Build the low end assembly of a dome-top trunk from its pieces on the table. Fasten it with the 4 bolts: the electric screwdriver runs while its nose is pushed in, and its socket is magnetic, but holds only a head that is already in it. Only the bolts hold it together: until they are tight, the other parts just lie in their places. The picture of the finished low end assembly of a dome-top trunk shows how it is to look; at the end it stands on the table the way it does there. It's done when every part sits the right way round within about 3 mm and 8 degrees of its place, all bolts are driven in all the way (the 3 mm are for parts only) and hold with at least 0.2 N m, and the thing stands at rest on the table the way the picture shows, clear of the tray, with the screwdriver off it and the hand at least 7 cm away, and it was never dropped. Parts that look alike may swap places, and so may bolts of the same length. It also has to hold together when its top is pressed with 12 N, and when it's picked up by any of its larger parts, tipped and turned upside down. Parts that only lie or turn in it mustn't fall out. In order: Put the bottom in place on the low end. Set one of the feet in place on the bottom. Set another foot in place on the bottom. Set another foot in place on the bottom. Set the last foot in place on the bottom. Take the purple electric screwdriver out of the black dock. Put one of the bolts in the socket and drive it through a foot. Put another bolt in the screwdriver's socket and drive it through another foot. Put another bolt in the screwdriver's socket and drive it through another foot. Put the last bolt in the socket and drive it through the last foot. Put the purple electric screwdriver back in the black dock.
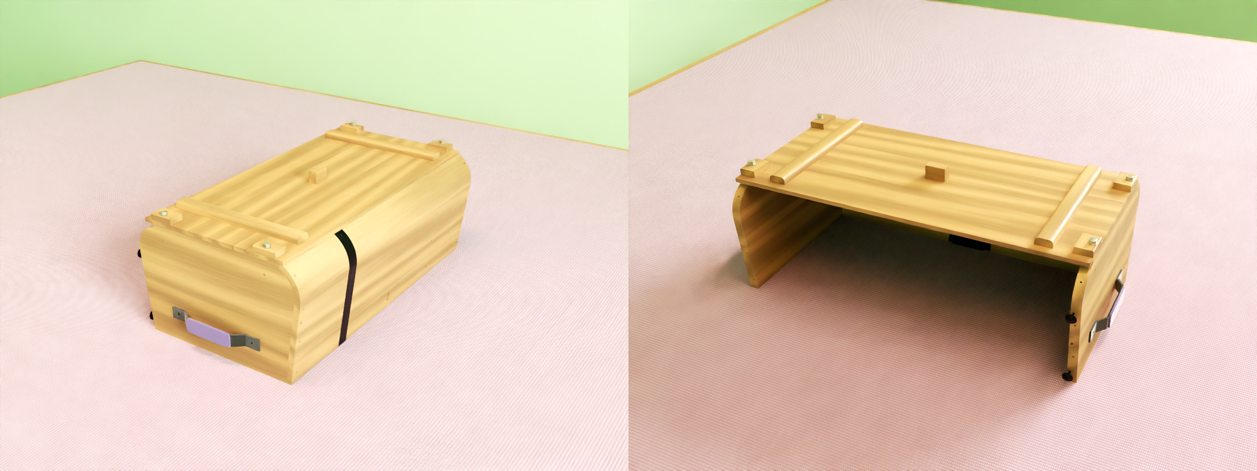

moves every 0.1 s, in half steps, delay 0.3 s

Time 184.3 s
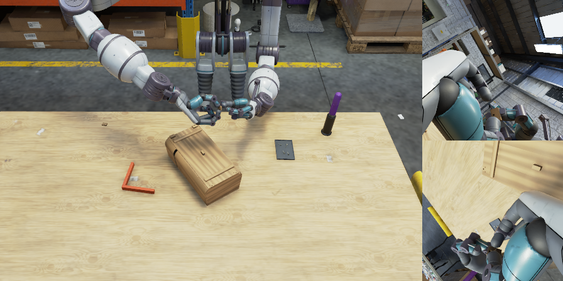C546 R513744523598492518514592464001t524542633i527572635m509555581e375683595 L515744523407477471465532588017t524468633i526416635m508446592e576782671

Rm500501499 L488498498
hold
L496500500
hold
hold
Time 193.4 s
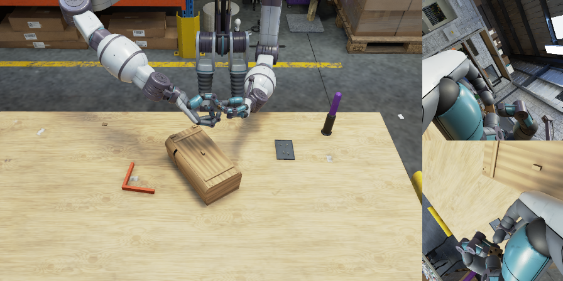C546 R513744523598492518514592464011t524536633i526581635m509555593e375683595 L512744523408477469463529588006t524462633i527426636m508445585e575782671

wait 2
Lm500500501
R496500500 L504500500
R484500496 L516504504
R466504495t500497500i500502500 L526508505500500496500
R442508495496496500500t500496500i499504500 L524514492500504486500
R424514497492492502500 L515516474498510478500
R422522504484486502500e475510539 L507518460497516470500
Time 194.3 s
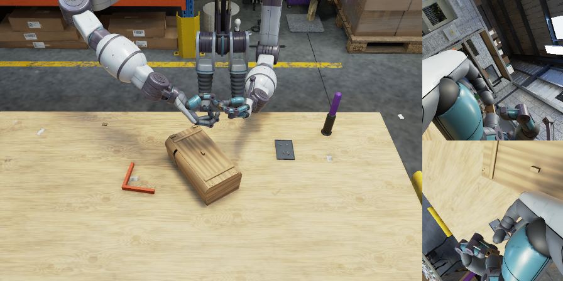C546 R510744522598492518514592464012t524536633i526581635m509555593e374683596 L514745523408478469463529588006t524462633i527426636m508445586e577782672

R428532511476478504500 L499520454497516466500
R432532519472474505500 L495518450497516464500e618458402
R432532523472474505500 L491520452499516464500
R432530525472476505500 L493518454497516462500
R432530523474476505500 L491518456497516462500
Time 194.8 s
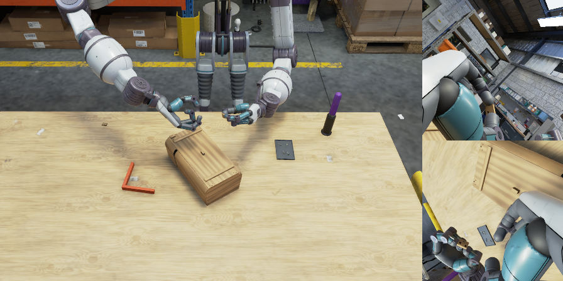C546 R489751526594500534518585450017t524533633i525585636m509555593e368687605 L515751513402505482485539591006t524462633i527426636m508445586e602776653

R432530521474474505500 L491518454497516462500
R434530521472474505500e490502516 L493516452499516464500
R434530521472474505500 L493516454499516464500
R434528521472474505500 L491516454497516462500
R434530523472474505500 L489516454497518462500
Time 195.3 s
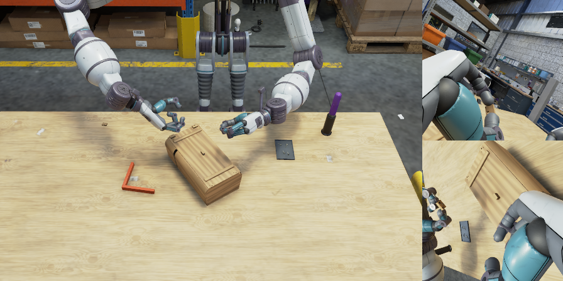C546 R473759532585513551526573437017t524533633i525585636m509555593e364689612 L513756503405532495509541591006t524462633i527426636m508445586e621762628

R434530523472474505500 L491516454497516462500
R432530523474474505500 L491516454497516464500
R434526523472474505500e490494516 L489518454497516464500
R434526525472474505500 L487518454499516462500
R435528527472474507500 L487516454497516462500
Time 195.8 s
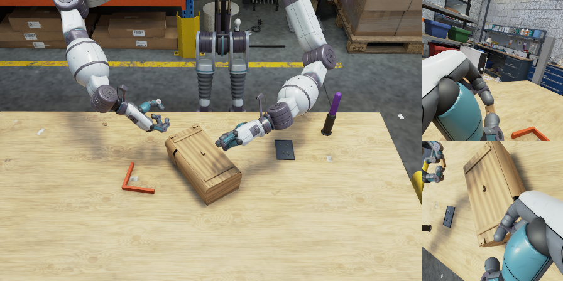C546 R455767539571531563539557428017t524533633i525585636m509555593e362690618 L511762492420560507535536586006t524462633i527426636m508445586e624747606

R435530527474476507500 L485518454497516462500
R434530525474476505500 L483520456497516464500
R432530525472474505500 L485520454497516464500
R435530527472474505500 L485522454497516462500
R439530527472474505500e488490520 L485522454497516462500
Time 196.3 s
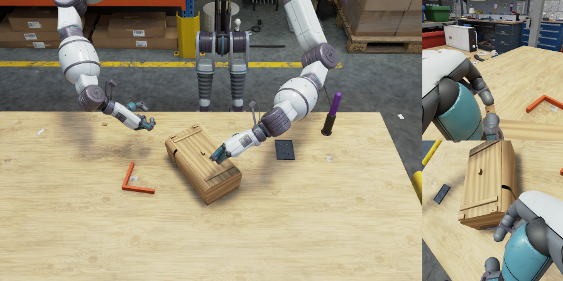C546 R438776546554550567553541426017t524533633i525585635m509555593e359689623 L509768480445582516557523579006t524462633i527426636m508445586e615733587

R439530527472474507500 L485520454495516464500
R436530525472474507500 L487522458495514466500
R439530527474474505500 L487520464495512470500
R437532531474474505500 L492530476498510478500i500502499
R437532533472476507500 L496540486500506486500e460484485
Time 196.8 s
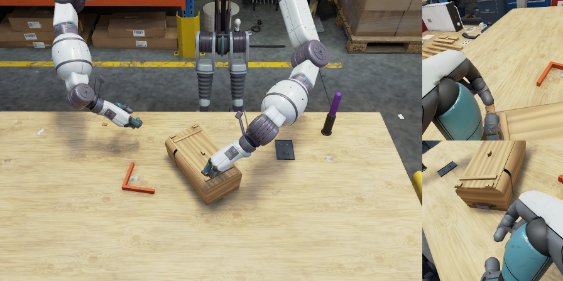C546 R420784552537569562569525432017t524533633i525585635m509555593e356688630 L506775469475595519572505569005t524461633i527426636m508445586e598720571

R435530531472476507500 L498542492
R435528529472474505500 L500530496m500500501
R435530529472474505500
R433530531472476505500 L500506500498500498500
R433528529472476507500
